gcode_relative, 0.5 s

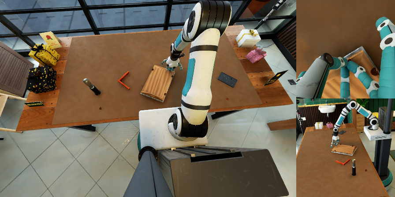R 593 -81 40, 8 -4 -100, -88 47 -9, 1, tips 0 -6 143, 89 -29 145, 7 7 144, -7 7 144, -89 -29 145. Base. Camera 0 181 836, 38 -4 -93, -10 -100 0

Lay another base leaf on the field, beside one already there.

G91 G1 X-2.6 Y0.8 Z-0.6 A1.9 B4.0 C0.1 S0.0
